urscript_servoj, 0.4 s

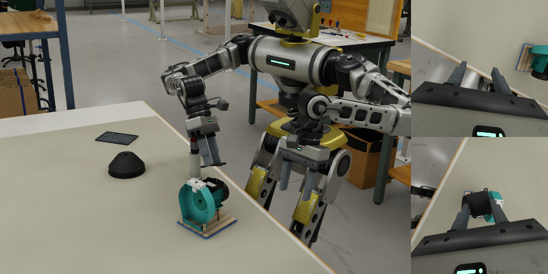R joints 74 11 -70 80 80 -75 129, 491 88 187, 7 48 -87, 90 35 27, 46. L joints 63 66 -54 104 75 -93 33, 465 349 191, 21 0 -98, 0 -100 0, 57. Torso joints 391. Base. Camera 1278 920 724, -62 -68 -38, -74 67 1
servoj([1.2962, 0.1849, -1.2282, 1.3911, 1.3958, -1.3069, 2.2521]) # right
rq_move(148) # right
servoj([1.0984, 1.1558, -0.9448, 1.8149, 1.3168, -1.6184, 0.5691]) # left
rq_move(123) # left
set_torso([0.391])
set_base([0.000, 0.000, 0.0000])

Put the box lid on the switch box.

servoj([1.3205, 0.0890, -1.2362, 1.2060, 1.4295, -1.4232, 2.4982]) # right
rq_move(162) # right
